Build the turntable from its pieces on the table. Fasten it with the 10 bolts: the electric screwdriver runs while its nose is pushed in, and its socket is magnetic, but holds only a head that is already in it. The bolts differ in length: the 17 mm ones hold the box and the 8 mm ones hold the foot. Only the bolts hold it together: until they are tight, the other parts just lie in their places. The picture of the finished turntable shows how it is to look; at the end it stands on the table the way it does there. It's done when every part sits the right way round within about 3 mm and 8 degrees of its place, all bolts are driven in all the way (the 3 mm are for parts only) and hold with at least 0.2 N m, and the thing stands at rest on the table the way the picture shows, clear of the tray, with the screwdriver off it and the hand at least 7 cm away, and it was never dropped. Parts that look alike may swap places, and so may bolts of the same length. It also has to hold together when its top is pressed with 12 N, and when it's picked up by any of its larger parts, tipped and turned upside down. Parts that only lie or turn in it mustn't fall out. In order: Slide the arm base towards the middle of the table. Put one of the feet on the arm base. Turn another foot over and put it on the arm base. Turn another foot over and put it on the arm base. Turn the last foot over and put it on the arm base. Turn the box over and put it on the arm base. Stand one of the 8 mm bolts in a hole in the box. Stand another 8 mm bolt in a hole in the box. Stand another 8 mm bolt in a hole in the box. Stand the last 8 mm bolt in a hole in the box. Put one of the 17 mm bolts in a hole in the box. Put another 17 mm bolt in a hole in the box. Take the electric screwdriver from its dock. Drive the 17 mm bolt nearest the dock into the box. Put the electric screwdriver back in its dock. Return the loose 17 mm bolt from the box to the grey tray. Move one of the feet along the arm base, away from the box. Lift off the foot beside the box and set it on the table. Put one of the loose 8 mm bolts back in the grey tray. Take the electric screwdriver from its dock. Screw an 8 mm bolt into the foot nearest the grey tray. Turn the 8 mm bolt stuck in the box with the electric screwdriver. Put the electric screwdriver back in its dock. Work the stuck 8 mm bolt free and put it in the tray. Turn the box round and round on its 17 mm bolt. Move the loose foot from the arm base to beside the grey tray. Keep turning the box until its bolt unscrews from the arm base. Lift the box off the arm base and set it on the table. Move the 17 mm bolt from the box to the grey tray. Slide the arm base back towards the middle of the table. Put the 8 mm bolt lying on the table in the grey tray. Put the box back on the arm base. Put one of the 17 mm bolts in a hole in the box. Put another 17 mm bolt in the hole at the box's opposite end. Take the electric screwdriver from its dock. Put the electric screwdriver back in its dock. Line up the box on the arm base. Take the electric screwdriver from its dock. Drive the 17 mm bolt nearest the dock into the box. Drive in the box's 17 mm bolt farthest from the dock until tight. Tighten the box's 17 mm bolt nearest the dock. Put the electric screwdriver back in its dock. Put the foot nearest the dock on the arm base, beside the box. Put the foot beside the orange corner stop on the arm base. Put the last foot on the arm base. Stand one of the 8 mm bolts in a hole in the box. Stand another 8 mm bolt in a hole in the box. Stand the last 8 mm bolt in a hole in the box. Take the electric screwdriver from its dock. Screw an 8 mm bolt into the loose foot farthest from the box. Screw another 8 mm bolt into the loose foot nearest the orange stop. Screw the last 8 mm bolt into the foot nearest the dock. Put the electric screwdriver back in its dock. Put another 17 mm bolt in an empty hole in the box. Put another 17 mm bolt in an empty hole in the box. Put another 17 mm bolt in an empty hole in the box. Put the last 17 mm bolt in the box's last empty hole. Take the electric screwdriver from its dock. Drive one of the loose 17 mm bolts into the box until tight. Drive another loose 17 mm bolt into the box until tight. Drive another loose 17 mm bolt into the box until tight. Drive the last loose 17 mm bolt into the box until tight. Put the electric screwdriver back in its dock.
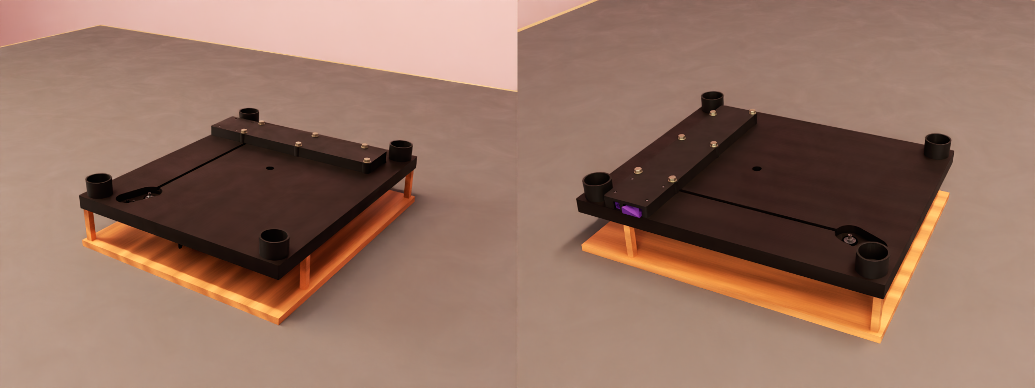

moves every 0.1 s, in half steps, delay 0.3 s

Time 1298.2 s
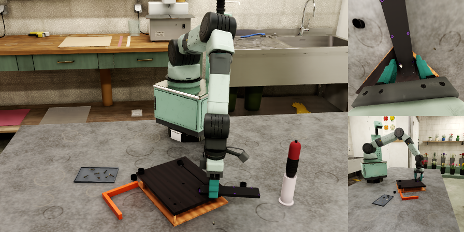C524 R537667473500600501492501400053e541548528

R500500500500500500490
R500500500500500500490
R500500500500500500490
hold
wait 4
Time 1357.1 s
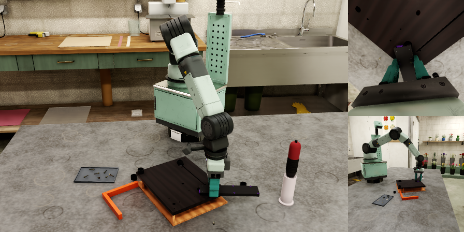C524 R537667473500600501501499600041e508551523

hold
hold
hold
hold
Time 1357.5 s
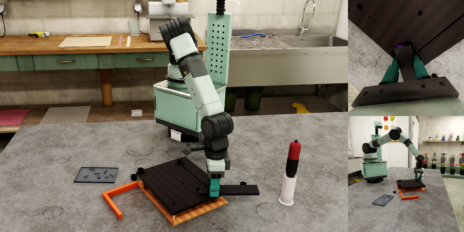C524 R537667473500600501500499600041e508551523

hold
hold
hold
hold
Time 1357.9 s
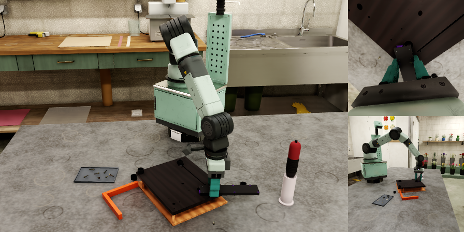C524 R537667473500600501500499600041e508551523

hold
hold
hold
hold
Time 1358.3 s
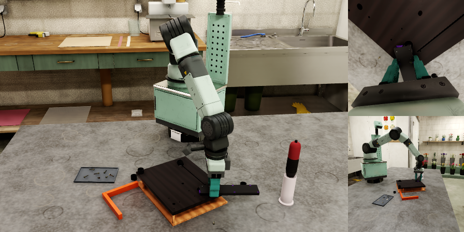C524 R537667473500600501500499600041e508551523

hold
hold
hold
hold
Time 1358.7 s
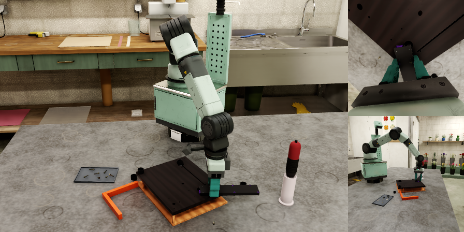C524 R537667473500600501500499600041e508551523

hold
hold
hold
R499498498498500501515
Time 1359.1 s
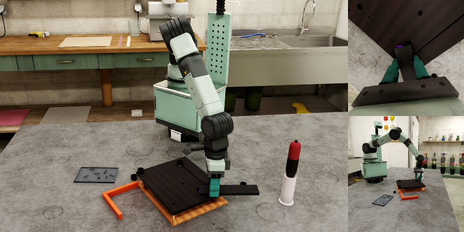C524 R537667473500600501500499600041e508551523

R499498498500500500513
hold
hold
hold
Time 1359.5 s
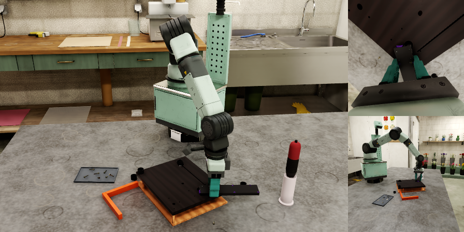C524 R537667473500600501500499600041e508551523

hold
R500498500
R500490500
R500482500
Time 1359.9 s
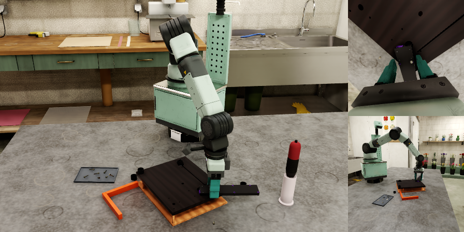C524 R537666472500600501500499600054e508551523

R498482501
R497486502500506500500
R498494501500520500500
R500498500500540500500e505496502
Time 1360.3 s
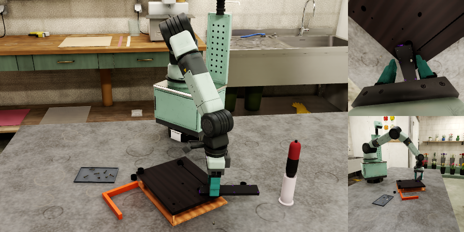C524 R537663472500600501500499600054e508549524

R500500500500562500500
R500500500500582500500
R500500500500598500500
R500500500500606500500
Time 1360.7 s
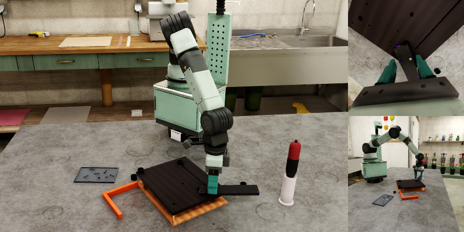C524 R536663473500600501526499596054e509547524

R500500500500608500500
R502500499500608500500
R500500500500606500500
R500500500500608500500
